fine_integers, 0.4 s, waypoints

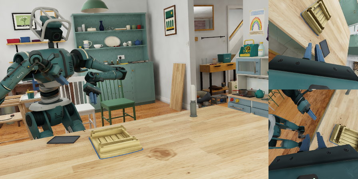R 376 -172 299, 0 70 -71, 99 8 8, 24. L 389 11 154, 59 -47 -66, -12 -86 50, 12. Base. Camera 1494 -947 447, -62 77 -16, 78 62 -8
37562,-17228,29886,-16723,-18813,-7733,2394,38917,1079,15423,24566,698,8465,1211,0,0,0

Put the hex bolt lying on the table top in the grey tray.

37568,-17239,29879,-16719,-18807,-7740,2394,36070,-4639,9354,25133,-2984,12845,1211,0,0,0
